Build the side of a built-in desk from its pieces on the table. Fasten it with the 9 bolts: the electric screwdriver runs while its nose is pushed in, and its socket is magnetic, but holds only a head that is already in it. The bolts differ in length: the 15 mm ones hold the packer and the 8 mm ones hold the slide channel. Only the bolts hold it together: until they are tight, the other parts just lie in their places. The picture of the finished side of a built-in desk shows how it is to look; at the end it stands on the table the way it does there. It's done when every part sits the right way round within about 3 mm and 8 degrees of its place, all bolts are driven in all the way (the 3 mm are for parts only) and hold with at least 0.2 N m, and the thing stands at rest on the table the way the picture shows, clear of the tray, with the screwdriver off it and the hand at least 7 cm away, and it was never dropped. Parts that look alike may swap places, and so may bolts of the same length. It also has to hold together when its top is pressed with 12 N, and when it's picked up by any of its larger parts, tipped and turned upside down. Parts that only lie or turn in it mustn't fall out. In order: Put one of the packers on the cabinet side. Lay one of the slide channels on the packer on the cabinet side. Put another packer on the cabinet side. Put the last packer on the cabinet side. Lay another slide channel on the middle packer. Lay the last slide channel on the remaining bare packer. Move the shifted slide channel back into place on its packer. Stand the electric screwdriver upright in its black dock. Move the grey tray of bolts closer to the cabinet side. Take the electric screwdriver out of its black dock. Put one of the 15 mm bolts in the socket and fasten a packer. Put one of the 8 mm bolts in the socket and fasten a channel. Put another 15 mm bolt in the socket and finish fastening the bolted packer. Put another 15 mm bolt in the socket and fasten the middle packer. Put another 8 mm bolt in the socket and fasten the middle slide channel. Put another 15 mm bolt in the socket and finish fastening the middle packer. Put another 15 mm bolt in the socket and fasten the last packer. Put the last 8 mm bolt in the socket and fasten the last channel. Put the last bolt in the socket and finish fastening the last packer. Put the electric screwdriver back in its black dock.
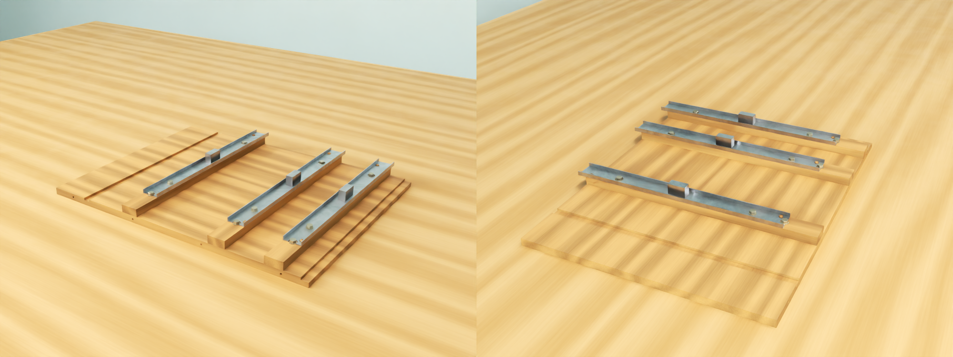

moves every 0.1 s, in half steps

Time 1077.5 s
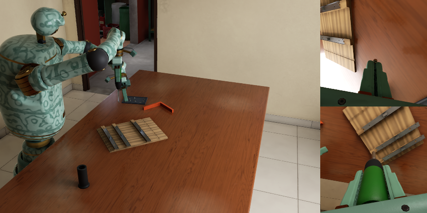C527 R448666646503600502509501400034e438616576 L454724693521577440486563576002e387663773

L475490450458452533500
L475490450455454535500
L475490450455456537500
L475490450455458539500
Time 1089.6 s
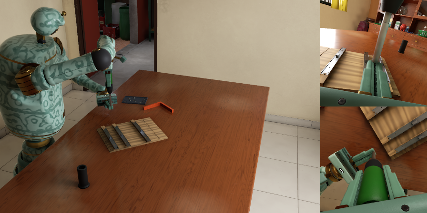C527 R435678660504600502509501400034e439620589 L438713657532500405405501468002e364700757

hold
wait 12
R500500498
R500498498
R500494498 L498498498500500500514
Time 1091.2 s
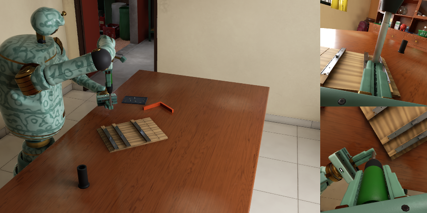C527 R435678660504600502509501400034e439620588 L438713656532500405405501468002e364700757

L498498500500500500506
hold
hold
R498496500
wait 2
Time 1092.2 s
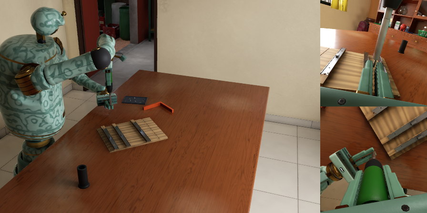C527 R435676660504600502509501400034e439618589 L438713657532500405405501468005e364700757

R500478500
R500476500
R500480500
R500486500
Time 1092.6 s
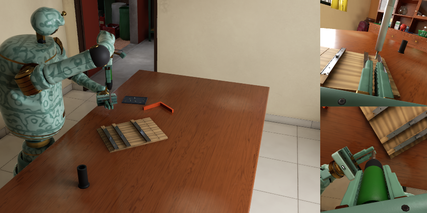C527 R435673660504600502509501400034e438616588 L438713657532500405405501468005e364700757

hold
hold
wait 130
R500498498 L500500500500500498500
R510500488 L502500504506500490500
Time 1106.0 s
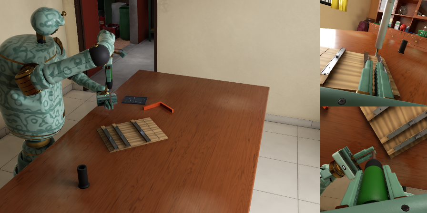C527 R435672660504600502509501400034e438616588 L438713657532500405405501468005e364700757

R524502476 L504502508516500478500
R545508461e509526460 L510502514527502464500
R561514447 L514504520535504452500e512480516
R569518435 L516506524541506445500
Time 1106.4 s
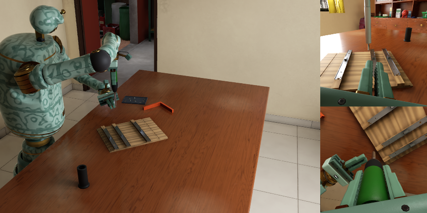C527 R444674652505600502509502400034e439620581 L440714660531508405409530472005e365696759

R573522431 L518510528545510443500
R577516433 L518502530545514441500
R573518431 L514506530545516441500
R575518431 L516506530545518441500
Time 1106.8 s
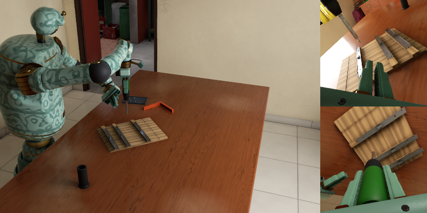C527 R460679637504600502509502400034e440627569 L443716666530526408430572497005e368692764

R577520433 L518506530545520443500
R575522435 L518506530545524445500
R569522437 L516506530545528445500
R559528445 L516506530543530445500
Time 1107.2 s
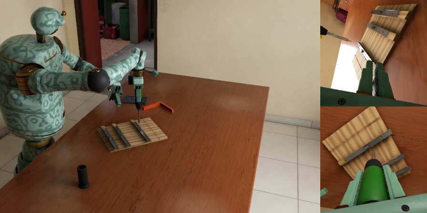C527 R476684623504600502509502400034e439634562 L447719673529542414469589534005e372688766

R545534459 L516506530543532447500
R526534476 L516504530543536449500
R510530492 L516504532543538451500
R500518498 L516504532541540451500
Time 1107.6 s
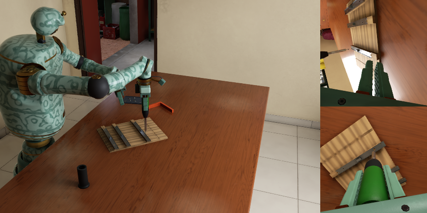C527 R483692617504600502509501400034e439640561 L451721680528557423516577562005e375685767

L518506530541542453500
L518504530541546455500
L516504530539548457500
R500496502 L516504532539550459500
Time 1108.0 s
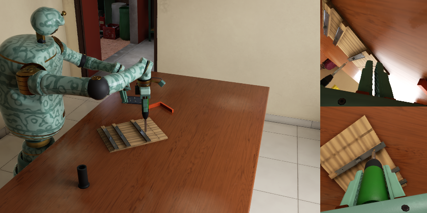C527 R483693617504600502509501400034e439640560 L455722687525569432560544567005e380683766

L514504532539552461500
L516504532539554463500
L516504532537556465500
L516502532534558466500
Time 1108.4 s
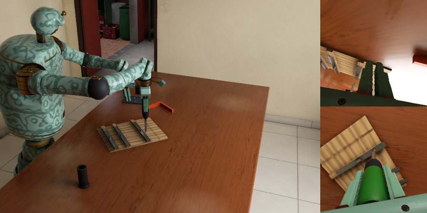C527 R483693617504600502509501400034e439640561 L459724695522580444590506543005e385681765

L516504532534560466500
L516504532534560470500
L514502532534562472500
L516502532532564474500
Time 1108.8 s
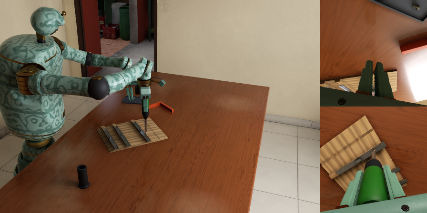C527 R483693617504600502509501400034e439640561 L462725702518588456598478496005e390679764

L516504534532566478500
L514504534532566480500
L514502532530568482500
L516500534528568486500
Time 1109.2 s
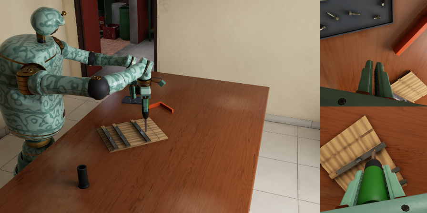C527 R483693617504600502509501400034e439640561 L466726709513594469578471445005e395678761

L516500534528570488500
L516502534526570490500
L516502532526572494500
L514500532524572498500
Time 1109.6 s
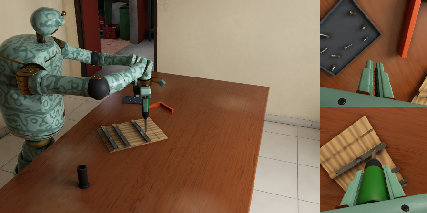C527 R483693617504600502509501400034e439640561 L469727717506598483537482409005e401676758

L514500530522568498500
L512512528520560500500
L510526524516550502500
L506534516510532502500
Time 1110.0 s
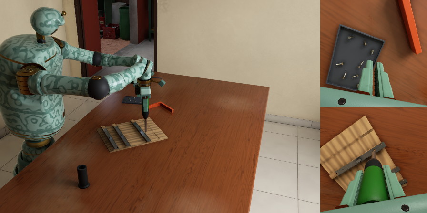C527 R483693617504600502509501400034e439640561 L472730723501600496493496400005e405676754

L502534506
L500522502
L498506500500500498500
hold
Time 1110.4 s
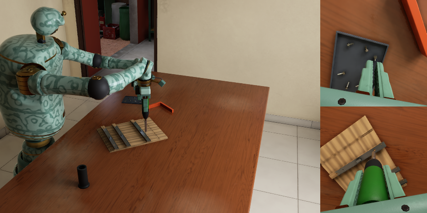C527 R483693617504600502509501400034e439640561 L472735724501600497487498401005e405678752

hold
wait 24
L500498500500500500504
L504502496500500500504
L508506492500500500494
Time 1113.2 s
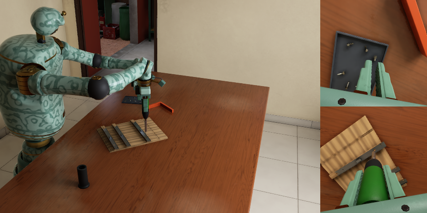C527 R483693617504600502509501400034e439640561 L473735724501600497487498401009e405679752

L508510492
L508510494
L504508496
L502506496
